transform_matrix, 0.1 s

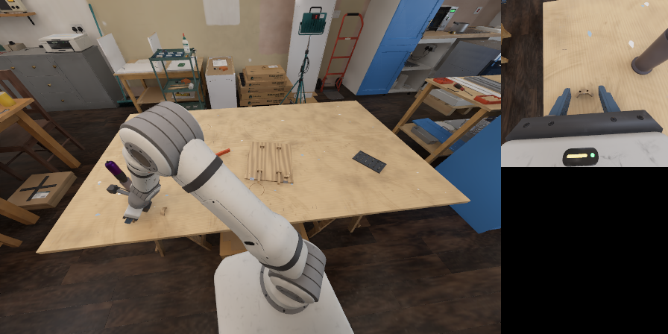R 427 523 38, 12 60 -79, 98 -20 0, 53. Base. Head -14 48. Camera 0 130 675, 65 -17 -74, -25 -97 0
matrix: 0.153 0.981 0.122 0.427 0.773 -0.196 0.604 0.523 0.616 0.002 -0.788 0.038; gripper: 0.053
base: 0.000 0.000 0.000
head: -0.252 0.836

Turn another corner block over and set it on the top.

matrix: 0.140 0.982 0.125 0.426 0.770 -0.187 0.610 0.522 0.623 0.011 -0.783 0.026
